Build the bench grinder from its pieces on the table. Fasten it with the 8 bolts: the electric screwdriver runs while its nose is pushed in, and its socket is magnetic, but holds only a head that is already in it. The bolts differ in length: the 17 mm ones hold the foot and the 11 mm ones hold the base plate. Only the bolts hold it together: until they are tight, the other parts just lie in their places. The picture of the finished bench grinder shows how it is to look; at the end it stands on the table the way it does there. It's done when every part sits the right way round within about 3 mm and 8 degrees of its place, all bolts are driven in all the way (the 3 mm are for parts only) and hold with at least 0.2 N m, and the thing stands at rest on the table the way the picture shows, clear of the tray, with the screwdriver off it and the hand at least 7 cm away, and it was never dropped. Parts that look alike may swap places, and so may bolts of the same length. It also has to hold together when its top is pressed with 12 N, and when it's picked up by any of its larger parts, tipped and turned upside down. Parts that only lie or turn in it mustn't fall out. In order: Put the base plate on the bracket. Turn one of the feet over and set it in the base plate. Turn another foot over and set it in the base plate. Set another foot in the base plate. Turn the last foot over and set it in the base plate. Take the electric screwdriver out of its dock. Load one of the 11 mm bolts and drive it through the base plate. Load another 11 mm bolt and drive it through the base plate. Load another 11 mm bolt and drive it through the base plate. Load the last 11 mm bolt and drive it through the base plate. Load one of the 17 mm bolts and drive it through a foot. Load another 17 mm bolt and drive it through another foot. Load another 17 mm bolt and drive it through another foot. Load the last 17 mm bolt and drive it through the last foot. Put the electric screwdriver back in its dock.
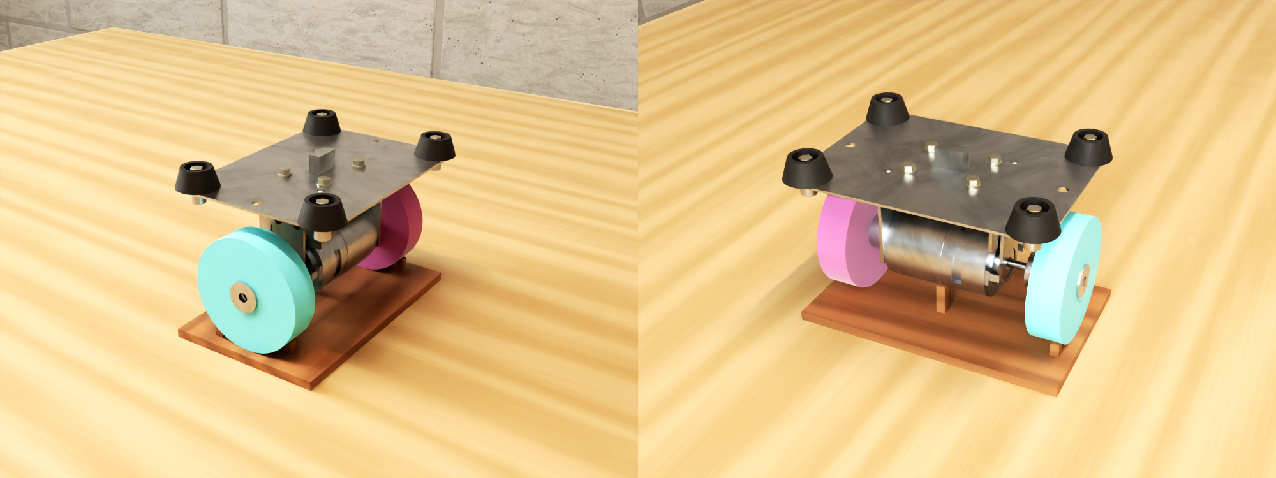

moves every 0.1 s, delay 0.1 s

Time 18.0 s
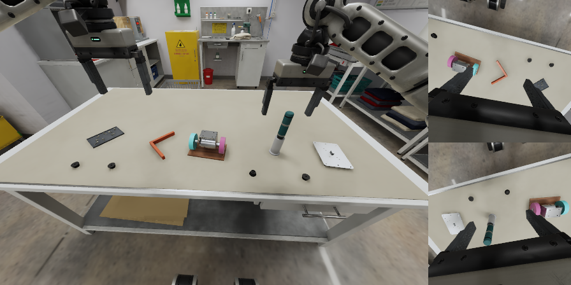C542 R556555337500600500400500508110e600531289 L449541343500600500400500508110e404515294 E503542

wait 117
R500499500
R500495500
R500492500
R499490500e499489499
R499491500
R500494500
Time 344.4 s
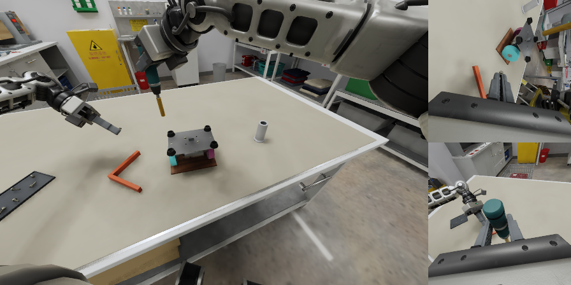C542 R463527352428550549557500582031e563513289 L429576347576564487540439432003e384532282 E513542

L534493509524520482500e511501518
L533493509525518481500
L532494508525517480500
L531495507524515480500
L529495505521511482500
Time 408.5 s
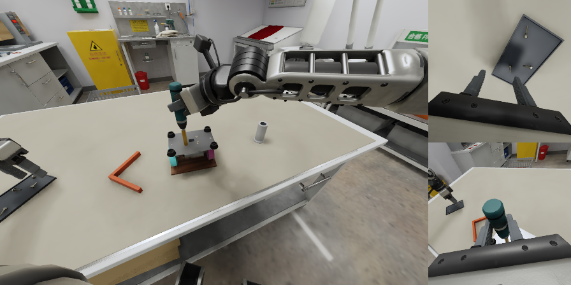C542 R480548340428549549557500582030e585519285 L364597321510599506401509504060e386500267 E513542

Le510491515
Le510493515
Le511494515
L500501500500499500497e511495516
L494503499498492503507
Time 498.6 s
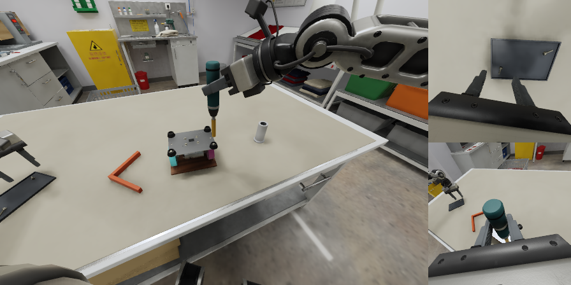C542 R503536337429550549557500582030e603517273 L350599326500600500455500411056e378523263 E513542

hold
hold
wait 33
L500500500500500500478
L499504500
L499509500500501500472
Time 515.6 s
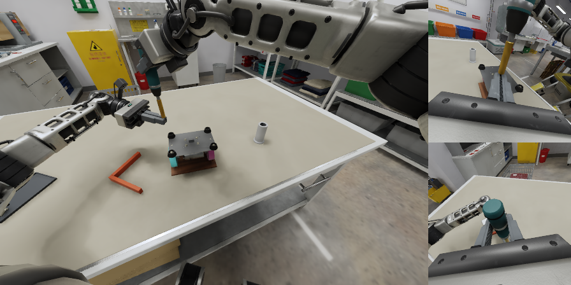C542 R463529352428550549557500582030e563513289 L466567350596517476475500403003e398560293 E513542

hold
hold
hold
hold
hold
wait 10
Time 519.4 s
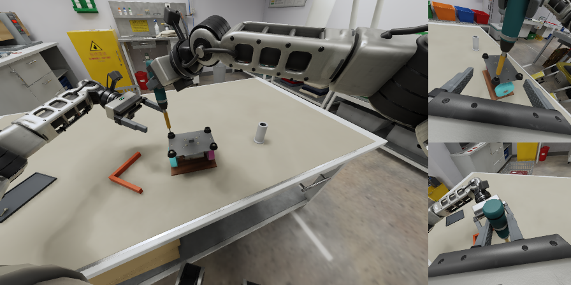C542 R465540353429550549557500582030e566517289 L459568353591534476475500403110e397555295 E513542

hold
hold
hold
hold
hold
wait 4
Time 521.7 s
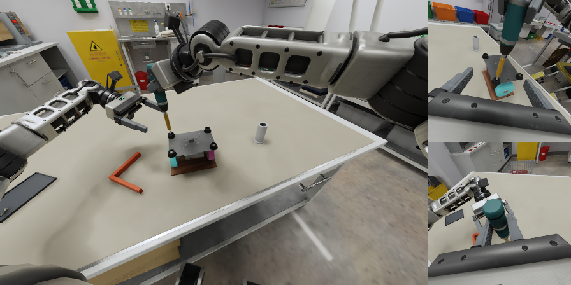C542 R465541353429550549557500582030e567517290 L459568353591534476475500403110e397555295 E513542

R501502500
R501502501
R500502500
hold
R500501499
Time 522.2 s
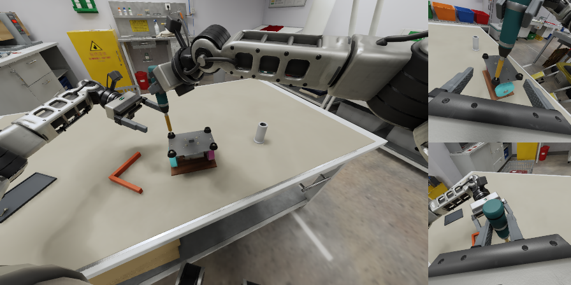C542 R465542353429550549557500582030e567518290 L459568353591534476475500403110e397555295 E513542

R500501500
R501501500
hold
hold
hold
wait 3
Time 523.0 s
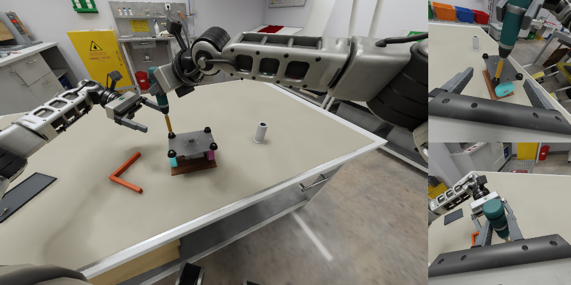C542 R465543353429550549557500582030e567518290 L459568353591534476475500403110e397555295 E513542

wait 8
R500500500
R499501499
R499502499
R499503499
R500503500
R500503500
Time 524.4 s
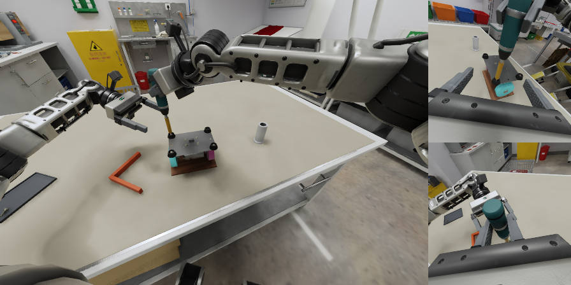C542 R465544353429550549557500582030e567518290 L459568353591534476475500403110e397555295 E513542

R500502500
R500502499
hold
R500501500
hold
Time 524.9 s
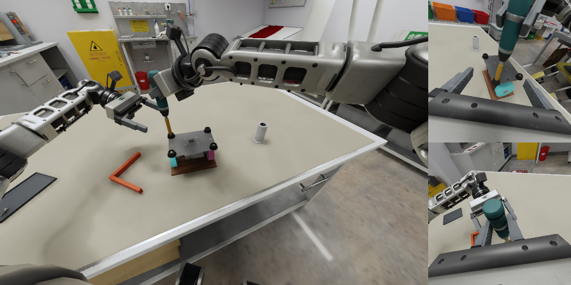C542 R465545352429550549557500582030e567519290 L459568353591534476475500403110e397555295 E513542

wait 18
L499500501
L495499501
L489498502
L480496503500499501500
R501501499 L472497503500497503497
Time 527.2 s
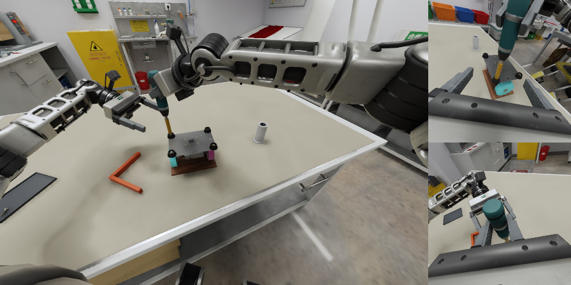C542 R465545353429550549557500582030e567519290 L456567354591534476475500403110e397555295 E513542

L465501499501492505507
L462506493501487508505
L461511485501482511500
R501502499 L462513480500479514490
L462515478498477515500
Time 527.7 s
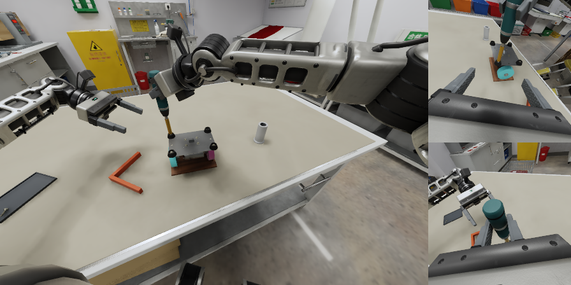C542 R465545352428549549557500582030e567519290 L438569352589545494493500400102e386548283 E513542

R500504500 L462515478497476515495
R500506500 L460516477496476515500e494439453
R499506500 L459516476495476515495
R499506500 L458516475494476514500
L458515474492476514495
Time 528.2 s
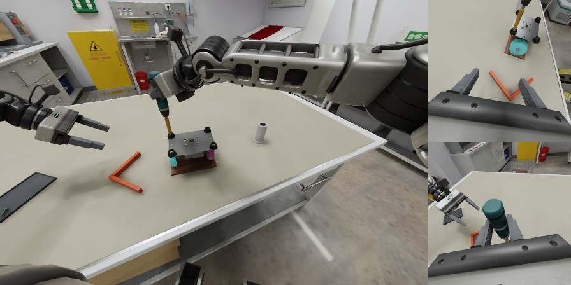C542 R465545353428549550557500582030e567519290 L417577340568568527537499407087e377518257 E513542

R500505500 L459516473491476513500
L459516472490475512495
L458515471489475511500
R499505500 L458514471488476510495
L460516470487476509500
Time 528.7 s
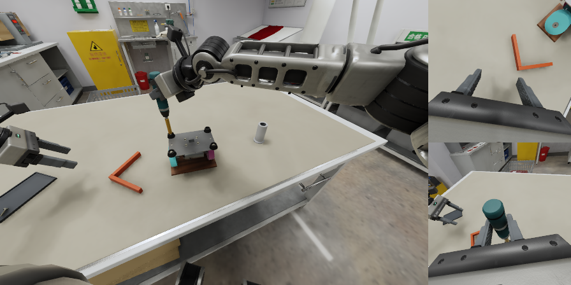C542 R465546353428549550557500582030e567519290 L394585326534586538575499434077e384498245 E513542

R499505501 L461517469486476508495
R500505501 L462516469485476506500
L462514470485476505494
L462514470485476504500
R500505501 L463514470485476502497
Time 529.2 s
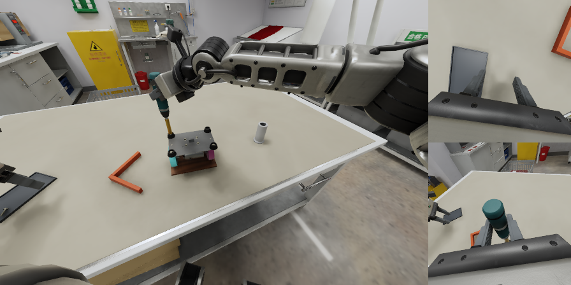C542 R465546353428549549557500582030e567520290 L373593310507597523596499473061e391488252 E513542

L468513472486479501500
R500505501 L474510476488482501500
R500505500 L482507483492487500500
L489504490495492500500
R500505500 L495502496
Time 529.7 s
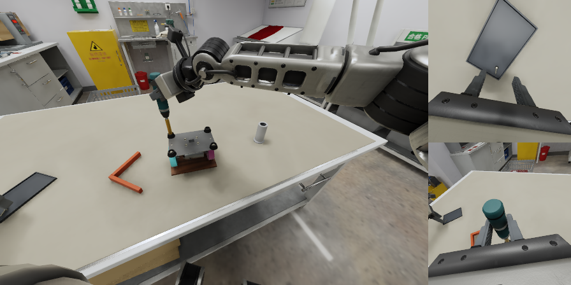C542 R465546353428549549557500582030e567520290 L357599297500600502600500509058e391490262 E513542

R500506501 L499501499499500500503
hold
R500505500 L500500501500500500497
R500505500
hold
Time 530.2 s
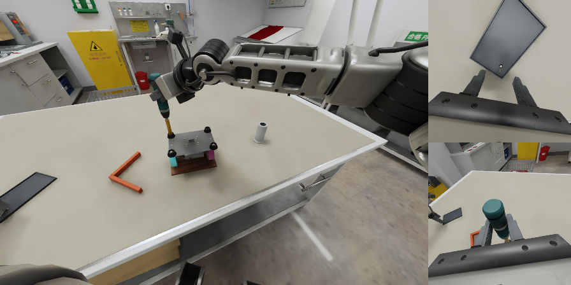C542 R465547353428549549557500582030e567520290 L356599295500600500599500512057e391491263 E513542

R499506500
hold
hold
hold
hold
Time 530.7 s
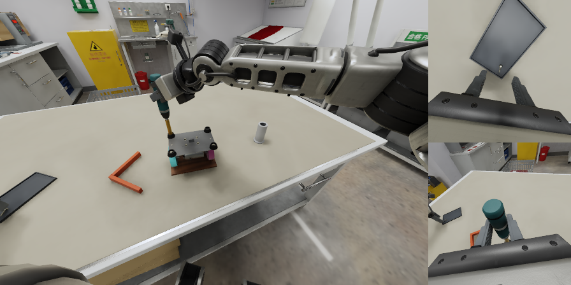C542 R465547353428549550557500582030e567520290 L356599296500600500599500512056e391491263 E513542

R499505501
R499506501
hold
R500505500
R500505500 L499501500
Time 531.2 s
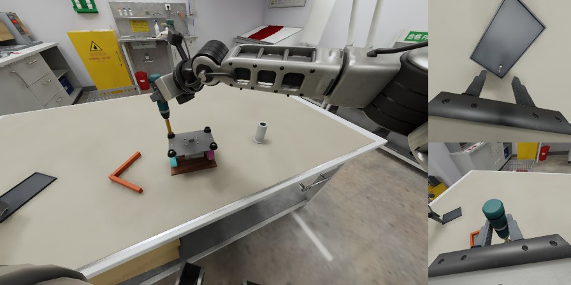C542 R465547353428549549557500582030e567520290 L356599296500600500599500512056e391491263 E513542

R500506500
hold
hold
hold
hold
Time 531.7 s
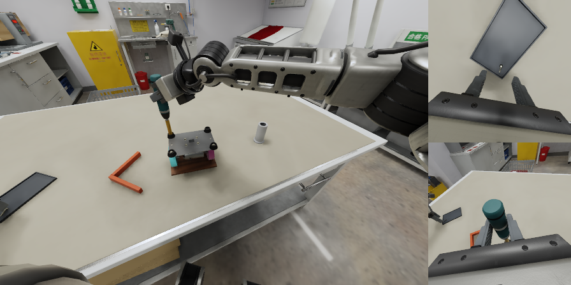C542 R465547353428549550557500582030e567520290 L355600295500600500599500512056e391491263 E513542

hold
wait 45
R500505500 L500502501500500500483
R500504500 L500507503
R500502500 L500512505500500500475
R500500500 L500516505
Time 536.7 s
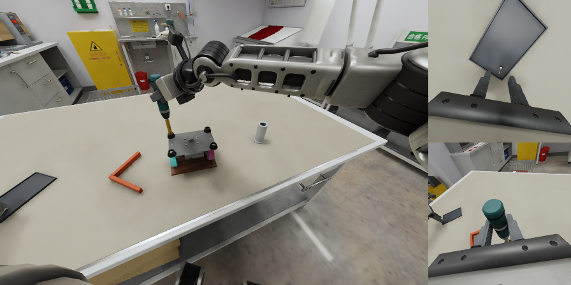C542 R465547353428549550557500582030e568520290 L356601296500600500599500512024e391492263 E513542

R500498500 L500516504
R500495500 L499512502
R500492500 L500507501
R500487499
R501482499 L500502500500500500493
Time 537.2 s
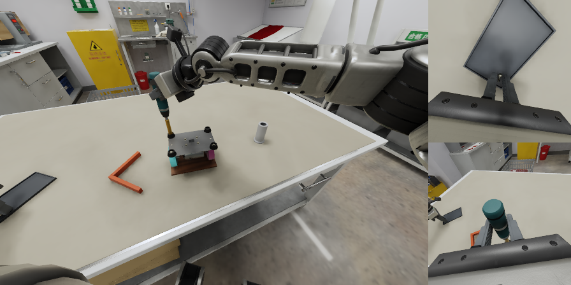C542 R465545352429550549557500582030e567520290 L355607297500600500599500512014e389496265 E513542

R501483499 L500501500
R500485500 L500501500499500500487
R499487500 L500500500
R499491500 L500500500500500500500
L499501502
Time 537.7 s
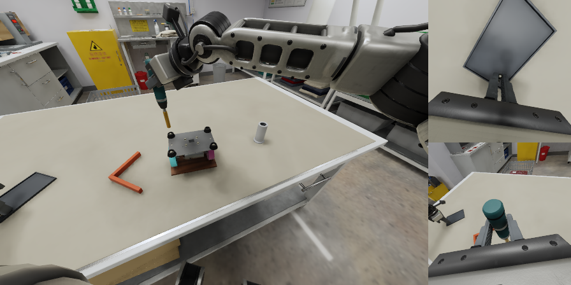C542 R465538352429550549557500582030e566516289 L355608298500600499599500512008e388497266 E513542

hold
L499501502
hold
hold
L499500500500500500515
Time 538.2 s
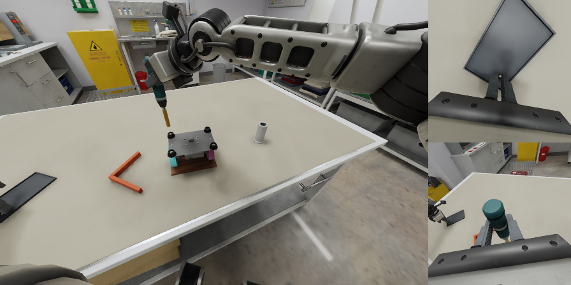C542 R465537352429550549557500582030e566516289 L355608298500600500599500512008e388497266 E513542

L500498500500500500505
L500494500500500500515
L500486498
L499483495500500500540
L500485494500500500521
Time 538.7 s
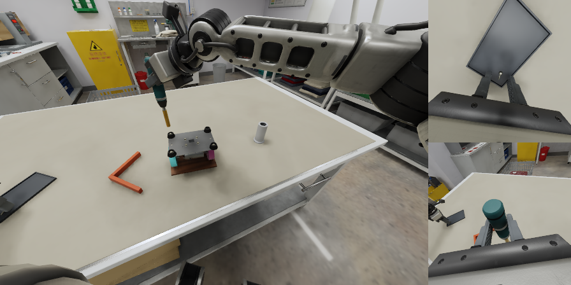C542 R465537352429550549557500582030e566516289 L355604298500600500599500512049e389495265 E513542

L501489496
hold
hold
hold
hold
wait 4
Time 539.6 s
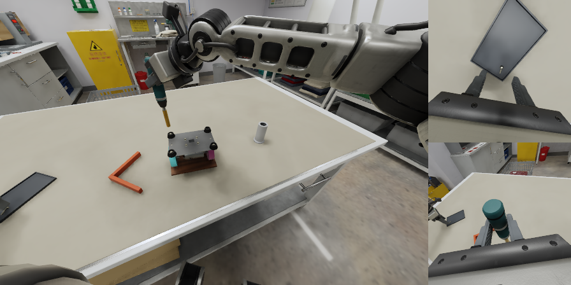C542 R465537352429550549557500582030e566516289 L355600297500600500599500512056e391492263 E513542

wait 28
L500501500500500500478
L500506500
L501512500500501500472
L501516500
L500515500
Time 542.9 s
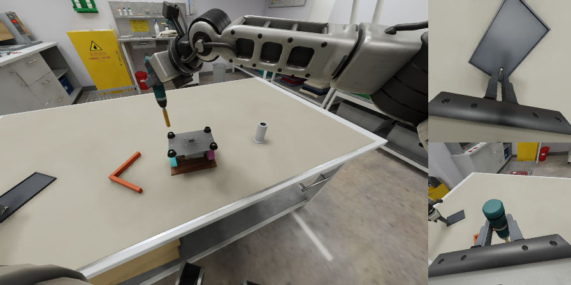C542 R465537352429550549557500582030e566516289 L355604297500600500599500511010e390493264 E513542

L500511500
L501507500
hold
L501502500
L500501500
hold
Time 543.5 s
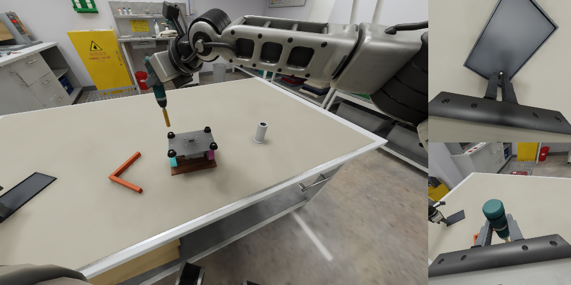C542 R465537352429550549557500582030e566516289 L355608297500600500599500511010e388497265 E513542

L500501500500500500497
L500501500500500500504
hold
hold
L500501500500500500495
hold
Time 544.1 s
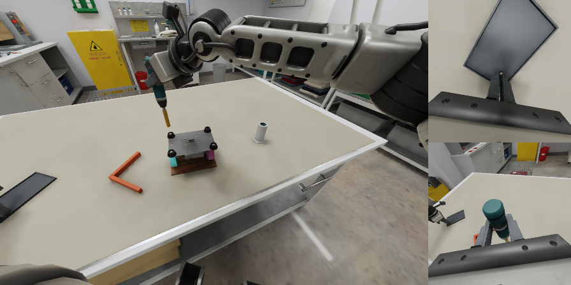C542 R465537352429550549557500582030e566516289 L355608297500600500599500511004e388497265 E513542

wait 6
L500500500
L500498500
L500492500
L500483499e506488498
L500480499
L500483499
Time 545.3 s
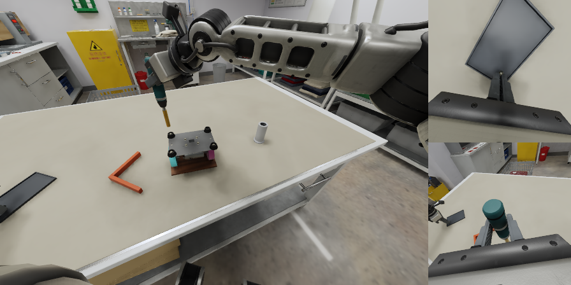C542 R465537352429550549557500582030e566516289 L355605297500600500599500511003e390494265 E513542

L500489500
hold
hold
hold
hold
hold
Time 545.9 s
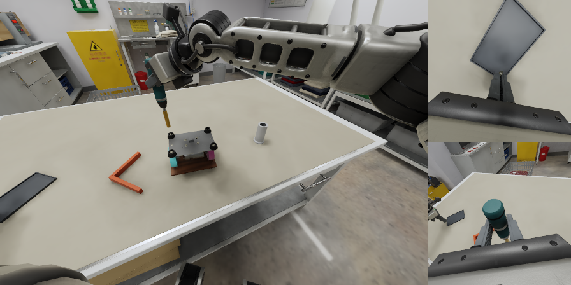C542 R465538352429550549557500582030e566516289 L355600297500600500599500511003e391491264 E513542

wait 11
R500496500 L503498502502502500500
R499492499 L507496505504505500500
R497486499 L514493511507509500500
R497483499 L522489518510514500500
R497483499 L531486524513518499500
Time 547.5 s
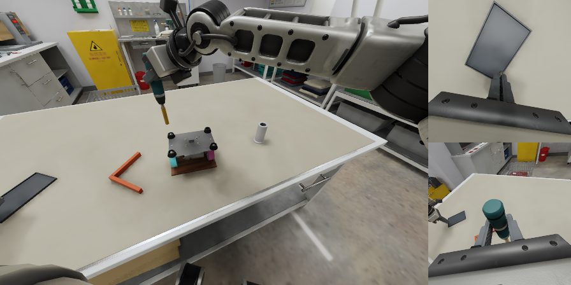C542 R464534352429550549557500582030e566515289 L360598300500600507600499501003e392490261 E513542

R497486499 L538485527516521498500
R498492499 L541484529517523497500
L542484529517523496500
L543485529516523494500
L544486528516524492500
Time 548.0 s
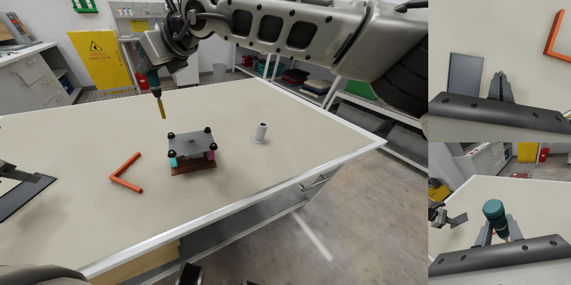C542 R463529352429550549557500582030e564513289 L381589314514593533592500462003e391488247 E513542

R500499500 L545486527515524491500
R500499500 L545486527515524490500
L545486528514524488500
L545487527512524487500
L545489526511523486500
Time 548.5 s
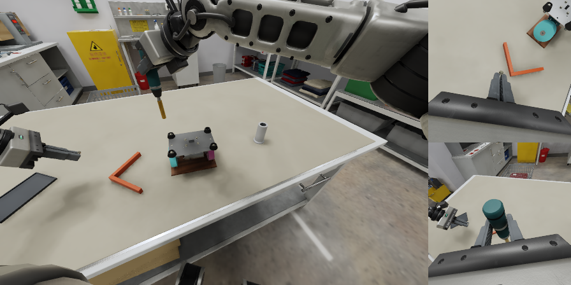C542 R463529352429550549557500582030e564513289 L405582328548577542566499425003e382503241 E513542

L545489526510523485500
L545489524509524484500
L545489522508524484500
L545490521506524483500
L544491522504524482500
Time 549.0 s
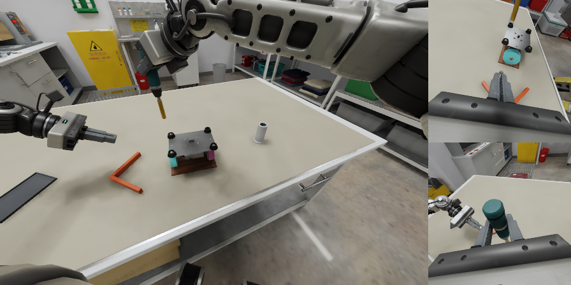C542 R463529352429550549557500582030e564513289 L430576340582552523527500404003e376524256 E513542

L543493522503524482500
L542494521501524482500
L541495517500521484500
L538496514499517487500
L533496509499512491500
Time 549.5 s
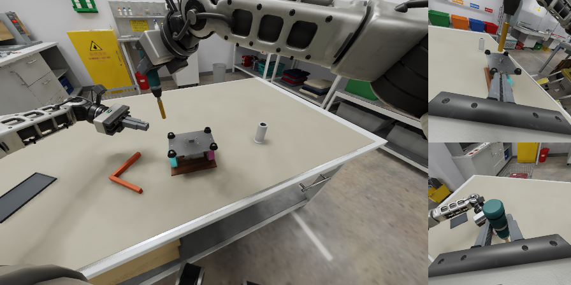C542 R463529352429550549557500582030e564513289 L453573350596523485485500401003e388549285 E513542

L529495504500507495500
L523496499500503498500
L518497497
L511498498
L506498498
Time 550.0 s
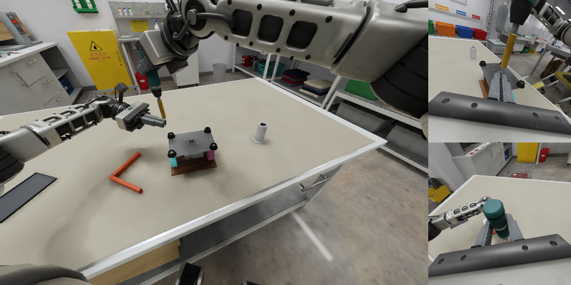C542 R463529352429550549557500582030e564513289 L466571351596516475475500403003e396554294 E513542

hold
hold
L500499500
hold
hold
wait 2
